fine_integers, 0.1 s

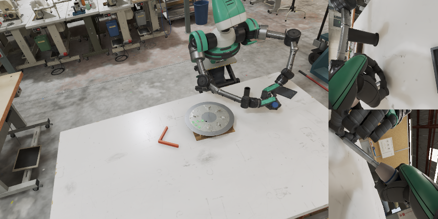R 704 86 45, 61 53 -59, -18 82 55, 0, tips 35 64 103, 20 37 69, 6 36 69, -9 32 64, -21 30 62. L 568 100 0, 47 -24 -85, 46 89 0, 0, tips 18 -39 106, 19 -52 107, 7 -45 63, -11 -43 56, -22 -42 51. Base. Camera 1562 -770 1064, -75 12 -66, 26 96 -13
70354,8590,4514,327,23216,7875,0,3521,6394,10255,1994,3734,6888,571,3612,6862,-922,3152,6408,-2147,3013,6185,56775,10021,10,6101,25257,-1689,0,1753,-3901,10638,1921,-5154,10736,673,-4498,6252,-1051,-4257,5565,-2211,-4192,5085,0,0,0

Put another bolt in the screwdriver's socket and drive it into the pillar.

69990,8809,4257,320,23258,7849,0,3417,6588,10174,2081,4335,5587,614,4311,5661,-1026,4160,5424,-2072,3904,4878,56825,10022,1,6090,25239,-1687,0,1804,-4481,10338,2011,-4544,10304,670,-4467,6316,-1074,-4268,5553,-2169,-4189,5089,3,0,0
